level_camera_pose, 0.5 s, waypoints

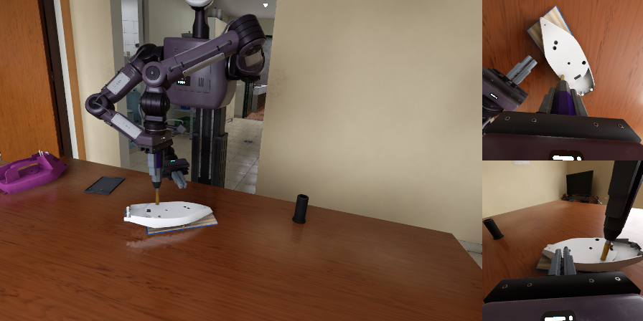R -174 400 866, 53 29 -80, -84 0 -55, 4. L -240 324 794, 0 100 0, -28 0 -96, 29. Base. Camera 493, 3 32 95, 100 -8 0
R457600466553529420416500445004 L440581448500600500472500404029 B500500500

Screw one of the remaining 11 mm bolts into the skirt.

R431600452561539431425500434014 L440581448500600500472500404000
